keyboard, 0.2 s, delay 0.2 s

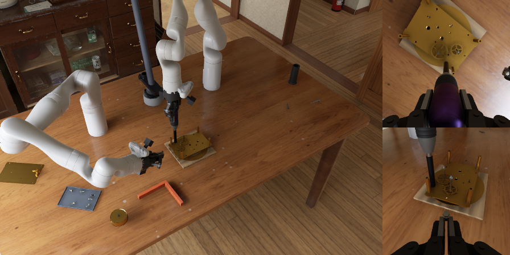R -135 1107 992, 54 49 69, 79 0 -61, 3. L -73 998 1128, 0 100 0, -37 0 -93, 34. Camera 1194, 0 69 72, 100 0 0

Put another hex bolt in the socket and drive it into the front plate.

R> x3 L> f1 x34
